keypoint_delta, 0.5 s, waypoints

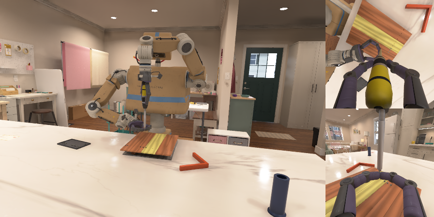R -81 267 967, 52 2 -86, -86 0 -52, 0, tips 0 -7 129, 0 6 129. L -83 120 972, 2 100 3, 38 2 -92, 25, tips 0 21 145, 0 -20 146. Base. Camera 378, 1 16 99, 100 -4 0

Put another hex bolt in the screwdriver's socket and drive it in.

R500500500t500501500i500496497 L500500500496499516503500486t500477490i500533484
